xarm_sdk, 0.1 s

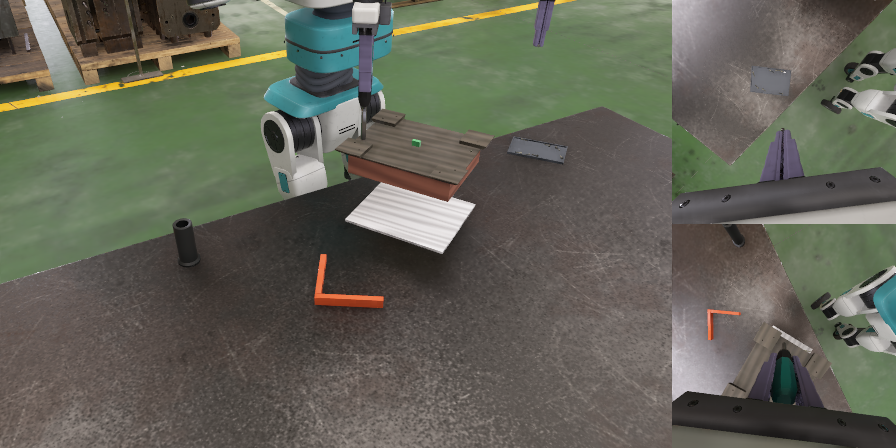R 395 -236 317, 1 0 -100, -67 74 -1, 27. L 400 390 262, -1 1 -100, -76 -65 0, 2. Base. Camera 1230 -1032 802, -61 52 -59, 65 76 0
right.set_servo_cartesian([394.5, -236.1, 316.5, -179.4, 0.3, -137.7])
right.set_gripper_position(178)
left.set_servo_cartesian([399.6, 390.1, 261.6, -179.9, 0.7, -49.6])
left.set_gripper_position(11)
base.move(0.0, 0.0, 0.0)

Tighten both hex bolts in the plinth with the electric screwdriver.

right.set_servo_cartesian([393.9, -235.6, 320.5, -179.6, 0.2, -137.7])
right.set_gripper_position(113)
left.set_servo_cartesian([399.8, 390.3, 261.5, -179.9, 0.7, -49.6])
left.set_gripper_position(1)
base.move(0.0, -0.1, 0.0)
